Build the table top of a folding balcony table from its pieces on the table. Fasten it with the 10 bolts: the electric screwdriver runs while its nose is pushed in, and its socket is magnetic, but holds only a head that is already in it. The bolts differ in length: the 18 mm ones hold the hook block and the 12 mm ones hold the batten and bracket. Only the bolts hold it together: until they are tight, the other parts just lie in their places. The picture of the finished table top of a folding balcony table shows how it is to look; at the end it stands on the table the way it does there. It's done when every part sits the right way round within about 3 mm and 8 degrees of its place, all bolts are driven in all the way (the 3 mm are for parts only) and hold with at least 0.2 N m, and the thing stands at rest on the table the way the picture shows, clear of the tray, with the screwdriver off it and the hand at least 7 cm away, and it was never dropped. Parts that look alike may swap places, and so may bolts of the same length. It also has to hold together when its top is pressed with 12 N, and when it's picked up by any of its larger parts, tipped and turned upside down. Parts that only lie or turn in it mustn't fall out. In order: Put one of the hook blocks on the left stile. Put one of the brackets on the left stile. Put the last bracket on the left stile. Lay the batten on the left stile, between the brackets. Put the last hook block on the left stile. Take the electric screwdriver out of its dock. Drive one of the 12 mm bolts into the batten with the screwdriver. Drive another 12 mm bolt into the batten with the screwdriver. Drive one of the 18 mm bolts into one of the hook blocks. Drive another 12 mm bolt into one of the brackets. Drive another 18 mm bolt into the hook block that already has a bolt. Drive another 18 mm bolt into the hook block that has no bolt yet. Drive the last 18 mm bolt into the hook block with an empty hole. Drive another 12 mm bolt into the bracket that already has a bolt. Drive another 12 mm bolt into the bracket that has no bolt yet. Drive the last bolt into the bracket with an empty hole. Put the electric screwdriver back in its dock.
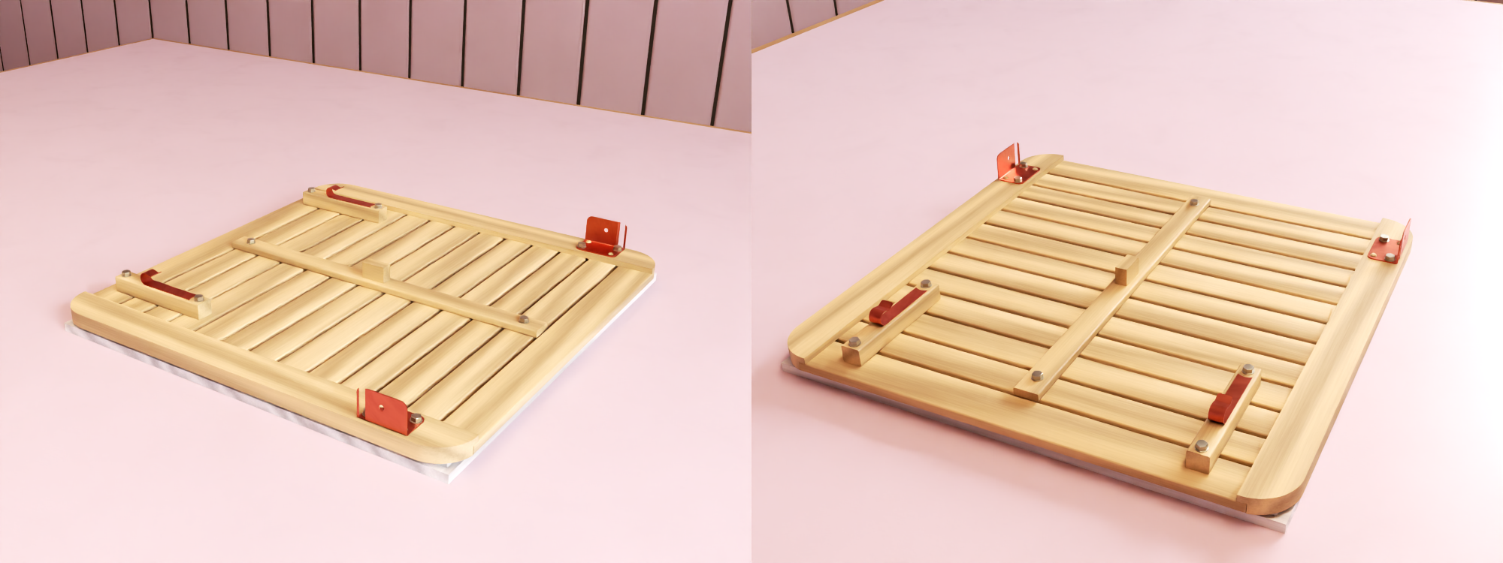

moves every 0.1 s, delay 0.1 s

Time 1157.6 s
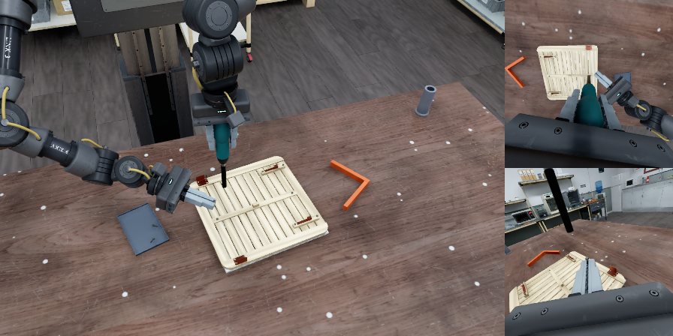C548 R479715414593523472472500404002e366660425 L483666415499600500403499475034e523577457

L489513499500491501500
L495512498500496501500
L499509499
L501505500
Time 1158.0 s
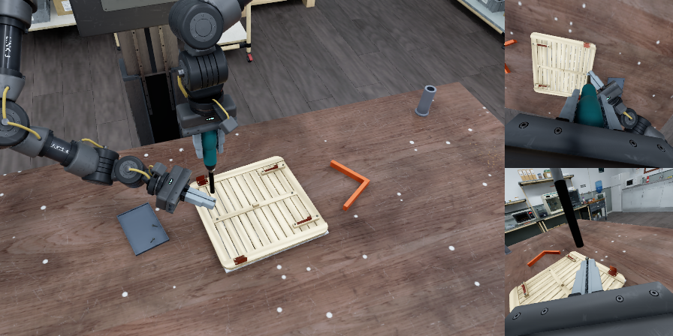C548 R479715414593523472472500404002e366660425 L479671414499600500407499464034e521580455

hold
hold
hold
hold
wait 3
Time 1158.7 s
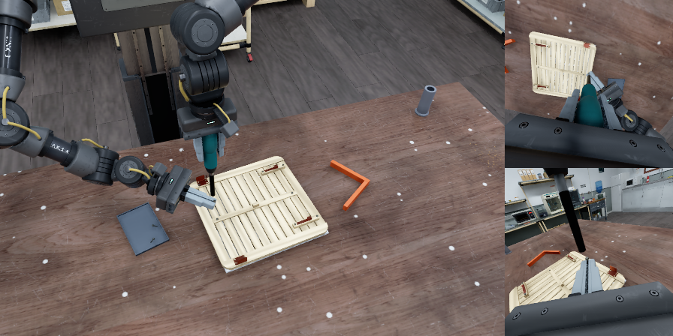C548 R479715414593523472472500404002e366660425 L479672414499600500407499464034e521581455

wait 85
L500500500
L501503497
L502506496
L502507498
L501507500
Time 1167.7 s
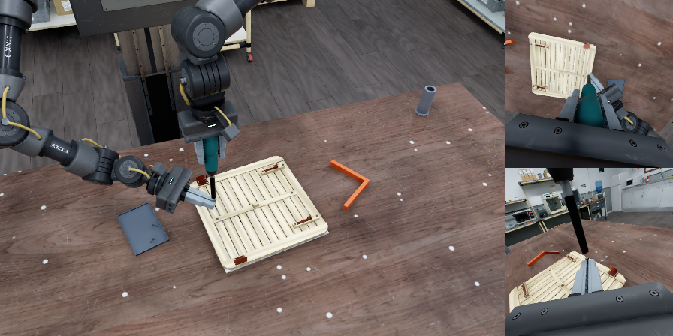C548 R479715414593523472471500404002e366660425 L480674413499600500407499464034e520582455

L500505501
L500504501e498500500
L500503501
L500502501500503500500
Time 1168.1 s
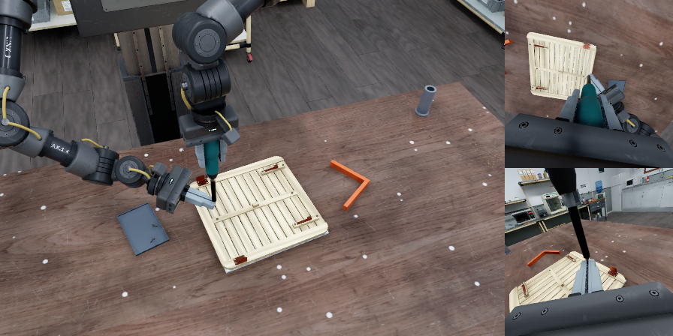C548 R479715414593523472472500404002e366660425 L480676413499600500407499464034e520584454

L500500500500510500500
L500500501500520500500
L499499501499530500500
R500499501 L499499501499537499500
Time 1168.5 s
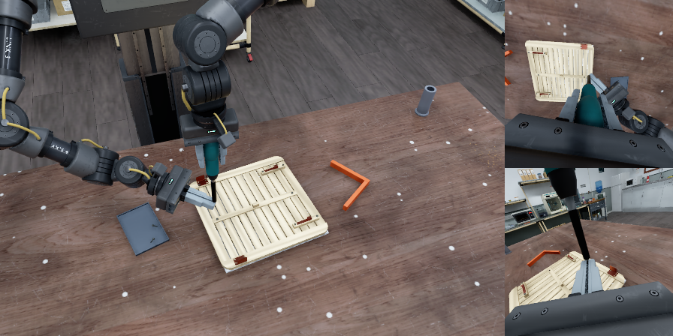C548 R479715414593523472472500404002e366660425 L480677413498600500402499481034e520583454

L499499501500542499500
L499499500500544500500
L500500500499545500500
L500500500499546500500e493487501
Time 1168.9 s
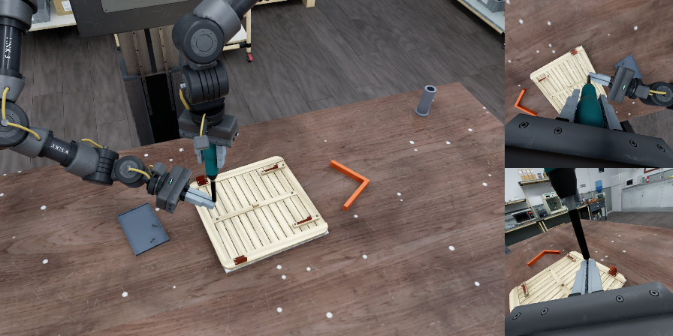C548 R479715414593523472471500404002e366660425 L479677414499600500406499535034e518580455

R500499500500500500504 L500500501499546500500
R500499501 L499499501499546500500
L499500501499545500500
L499499501500545500500e497497500
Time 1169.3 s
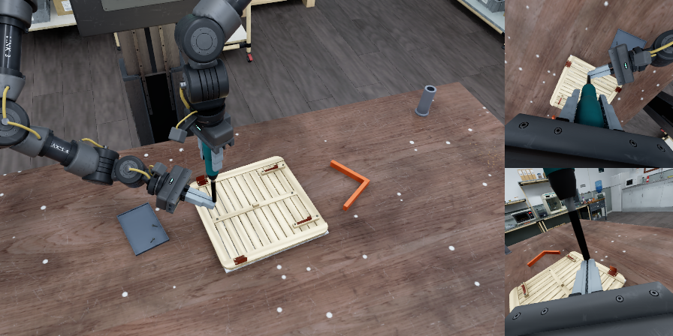C548 R479715414593523472471500404002e366660425 L480677414499600499444500583034e516575455

L500499500500544500500
L500499500500543500500e502502500
L501499501500543500500
L500499501499533500500
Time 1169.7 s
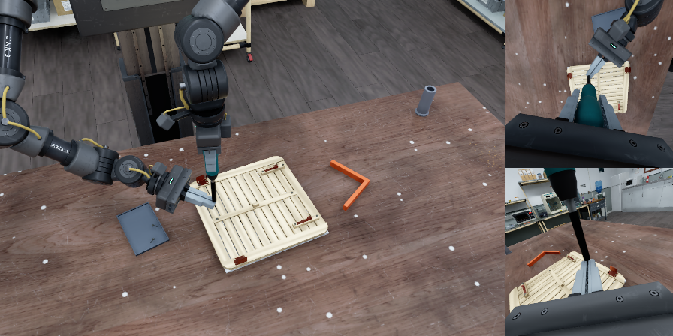C548 R479715414593523472471500404002e366660425 L479677414499600500499500600034e514574455

L500500500500512500500
L499500500500495500500
L500500500500489500500
L500499500499492500500
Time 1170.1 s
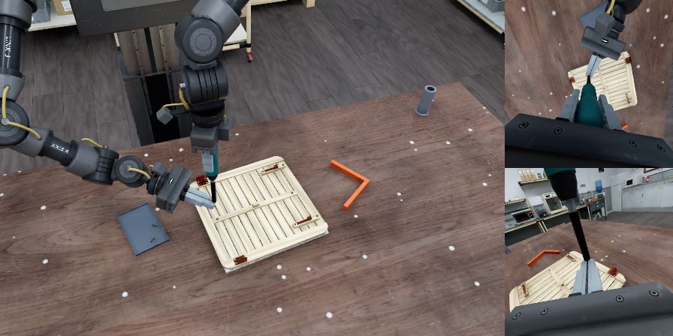C548 R479715414593523472471500404002e366660425 L479677414499600500512500599034e514575455

L500497500
hold
hold
hold
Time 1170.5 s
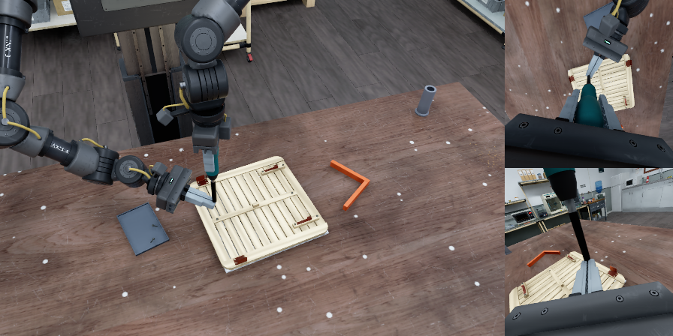C548 R479714414593523472471500404002e366660425 L479677414499600500508500600034e515575455

hold
L500498500
hold
hold
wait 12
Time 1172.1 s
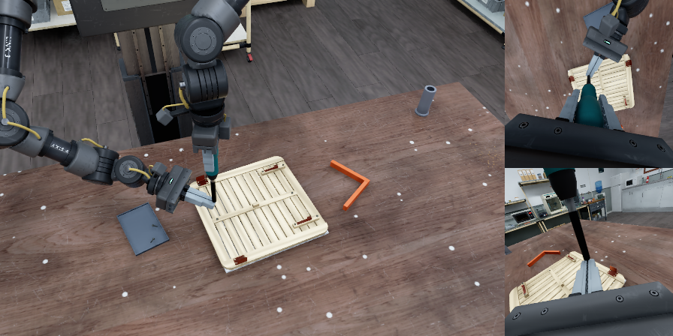C548 R479715414593523472471500404002e366660425 L479677414499600500508500600034e515574455

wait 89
R500500500500500500515
R500500500500500500508
hold
hold
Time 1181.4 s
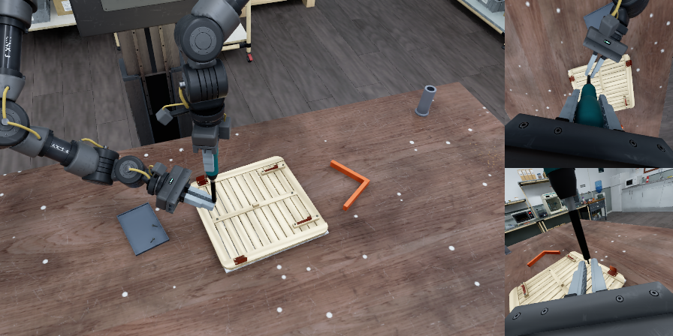C548 R479715414593523472471500404016e366660425 L479677414499600499508501600034e515574455

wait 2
R499500501
R493499503
R486499505 L500498501
R479499506502500500500 L499494502500499500500
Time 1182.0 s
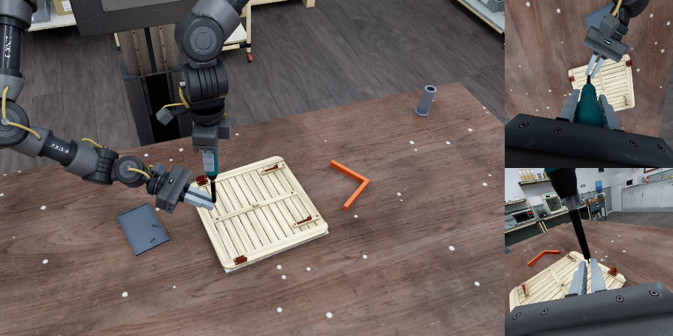C548 R479715414593523472471500404009e365660425 L479677414499600499508501600034e515574455

R476500506505501500500 L498490505500498500500
R474502506514502499500 L497489513501495500500
R474504505522504499500e476492498 L495493521501492500500
R476505504529505499500 L494499530500488500500
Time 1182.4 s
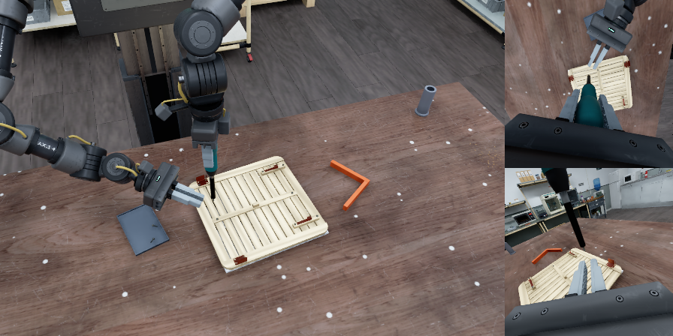C548 R470715416593525473470507405009e357659426 L479674416499600500505500600034e516572456

R479505503533507500500 L492504537500484500500
R481505503535508500500 L491510544501481500500
R483505503535509500500 L489516549501480500500
R484506503534510501500e486489497 L488520550501480500500
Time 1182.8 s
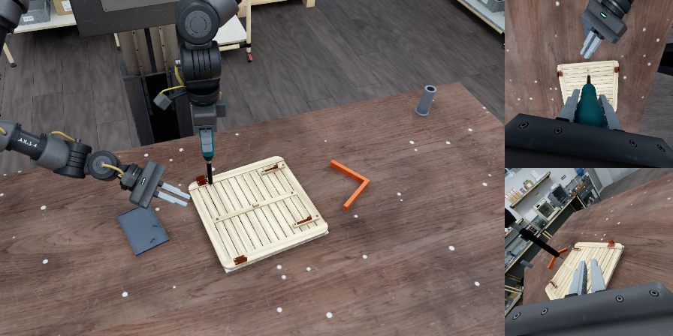C548 R462717417591535477462545419009e348655425 L476676429499600500485500599034e520573458

R485506502534511502500 L489522549501479500500
R487506502533512502500 L489526546501480500500
R487507502534513502500 L490531544500481499500e489525490
R488508502533514503500 L491536539501484499500
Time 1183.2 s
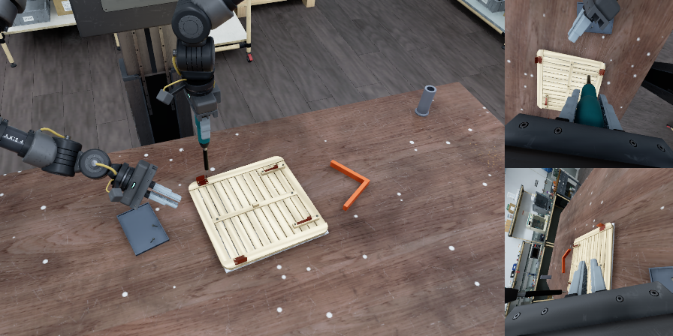C548 R456719418587545482452574453009e343652424 L472685447499600500459500591034e522580456

R488508502533515503500 L492538531501487500500
R488508502532516504500e496492498 L494537521501491500500
R489508503532516504500 L498532512500495500500
R489508502531517505500 L500525506
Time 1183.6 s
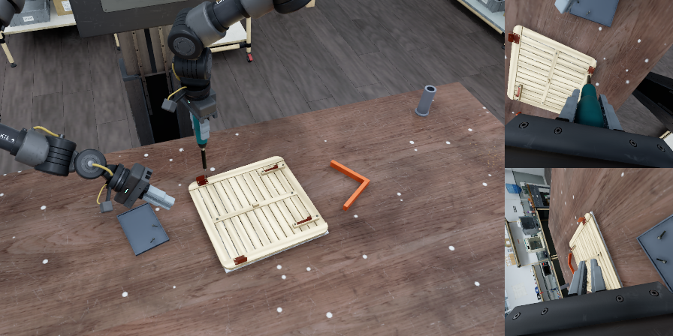C548 R451722419583555488444583498009e340650424 L468699460500600501443499582034e517593452

R489509502530518505500 L501520502
R490509502530519506500 L500513500
R490510503530519506500 L500508500
R490510502529520507500e503497497
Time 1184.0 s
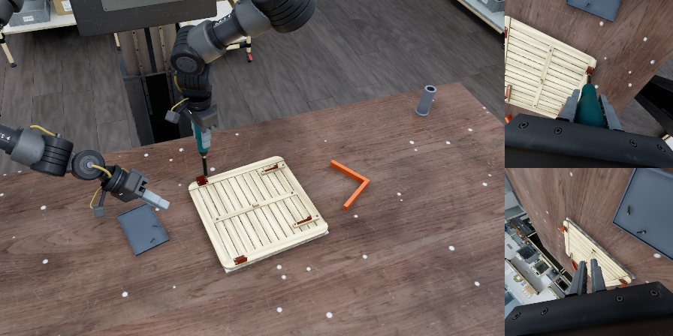C548 R446726420576565494445568549009e339648424 L468708461500600500442499581034e516602451

R490512503528521507500
R491513503527522508500
R491515504527522509500
R490517503526523509500
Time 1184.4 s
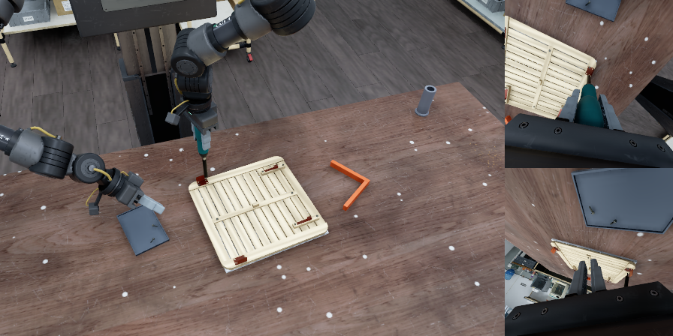C548 R443730421569572499457542580009e340648423 L468709461500600500442499581034e516602451

R490519502525523509500
R491522503521520508500e509507501
R494523504516516507500
R496523504509510504500
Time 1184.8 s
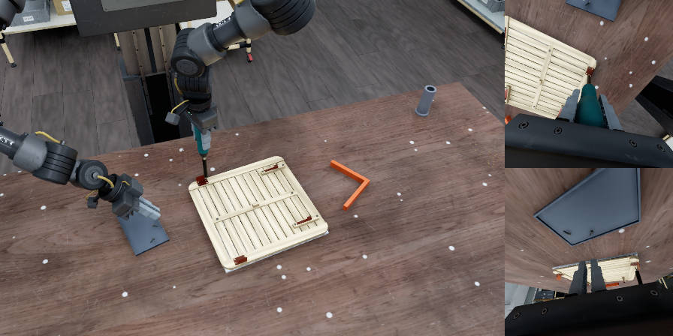C548 R439739422561579506483506598009e344651424 L468709461500600500442499581034e516602451

R497521502504505502500
R499516501
R499510501
R500505501
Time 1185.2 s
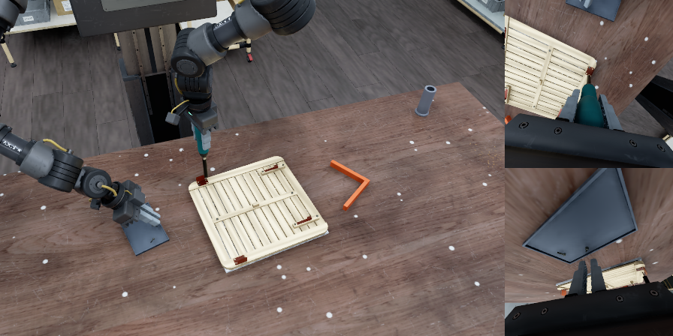C548 R438746423559581506489500599009e346655426 L468709461500600500442499581034e516602451

hold
R500500500
hold
hold
hold
